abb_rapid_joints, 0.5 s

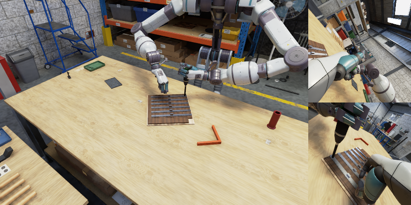R joints 37 58 -46 118 55 -50 -4, 541 -199 61, 1 0 -100, 65 76 1, 1, tips 24 43 133, 27 74 135, 9 54 92. L joints 72 44 -108 118 -100 -32 -118, 430 -122 223, -29 -95 11, -96 29 -1, 0, tips 85 -116 98, 31 -60 100, 7 -55 94. Torso joints 524. Base. Camera 1591 313 844, -70 -39 -60, -47 88 -3
T_ROB_R: MoveAbsJ [37.1,57.9,-45.8,117.8,55.5,-49.8,-3.6], vmax, fine, tool0;
T_ROB_R: g_MoveTo 0.7;
T_ROB_R: Set_thumb [24.1,42.8,133.4];
T_ROB_R: Set_index [27.0,73.9,135.4];
T_ROB_R: Set_middle [8.7,54.0,92.4];
T_ROB_L: MoveAbsJ [72.4,44.2,-108.4,118.3,-100.1,-31.6,-118.3], vmax, fine, tool0;
T_ROB_L: g_MoveTo 0.0;
T_ROB_L: Set_thumb [85.0,-116.5,98.1];
T_ROB_L: Set_index [31.5,-59.9,99.7];
T_ROB_L: Set_middle [6.8,-54.6,93.6];
Set_torso [523.9];
Set_base [0.0,0.0,0.0];

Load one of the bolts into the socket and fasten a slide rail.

T_ROB_R: MoveAbsJ [37.1,57.9,-45.8,117.7,55.5,-49.8,-3.6], vmax, fine, tool0;
T_ROB_R: Set_thumb [24.2,42.7,133.2];
T_ROB_R: Set_index [27.0,74.0,135.4];
T_ROB_R: Set_middle [8.7,53.7,92.0];
T_ROB_L: MoveAbsJ [72.8,43.7,-109.4,117.8,-99.8,-32.2,-118.7], vmax, fine, tool0;
T_ROB_L: Set_thumb [83.1,-117.4,98.3];
T_ROB_L: Set_index [31.5,-59.2,95.9];
T_ROB_L: Set_middle [6.9,-56.0,90.2];
Set_base [-0.1,0.0,0.0];
